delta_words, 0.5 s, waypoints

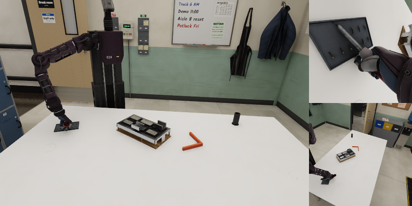R -557 660 1002, -16 86 -48, 76 42 50, 0, tips 31 55 86, 16 28 62, 5 27 62, -7 23 59, -18 23 59. Base. Camera 671, 1 41 91, 100 -2 0

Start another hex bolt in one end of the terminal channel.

R away 1 tipnear 1t498509495i502510482m499510484r499512483l499512479 B500500500
